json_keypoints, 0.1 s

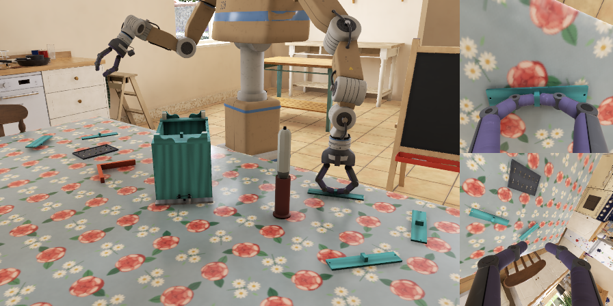R 546 -299 300, 67 3 -74, 65 47 60, 29, tips 0 -23 146, 0 22 146. L 119 622 3, 0 0 -100, -66 75 0, 3, tips 0 11 129, 0 -9 129. Base. Camera 892 1343 494, -47 -82 -33, -86 51 -1
{"right": {"points": [465.4, -302.8, 389.4, 530.0, -310.1, 285.6, 561.6, -287.4, 315.1], "thumb": [0.0, -23.3, 145.7], "index": [0.0, 22.2, 146.3]}, "left": {"points": [118.9, 621.5, 122.8, 111.7, 630.3, 2.8, 127.1, 612.7, 2.9], "thumb": [0.0, 11.1, 128.9], "index": [0.0, -8.9, 129.4]}, "base": [0.0, 0.0, 0.000]}

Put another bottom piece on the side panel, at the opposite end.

{"right": {"points": [465.4, -303.0, 389.5, 529.9, -310.1, 285.7, 561.5, -287.5, 315.2], "thumb": [0.0, -22.7, 145.4], "index": [0.0, 22.5, 145.9]}, "left": {"points": [120.3, 621.3, 129.9, 114.2, 628.7, 9.9, 127.3, 613.7, 9.9], "thumb": [0.0, 7.4, 126.9], "index": [0.0, -2.4, 125.7]}}
